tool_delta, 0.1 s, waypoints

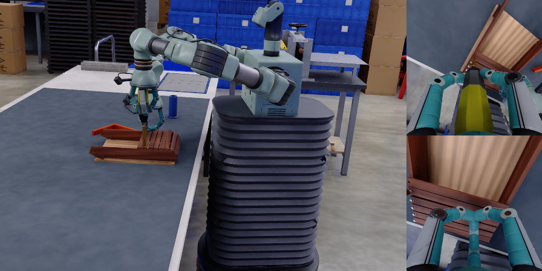R -178 579 1682, 0 99 -10, 26 10 96, 0, tips 0 -6 132, 5 3 132, -6 3 131. L -185 461 1546, 0 100 0, -86 0 51, 27, tips 0 20 144, 10 -19 143, -22 2 144. Base. Camera 652, 2 33 94, 100 -5 0

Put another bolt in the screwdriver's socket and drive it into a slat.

R501501500t500507495i490495492m510495493 L500500500500500500485t502481490i480524482m522501490 B500500500
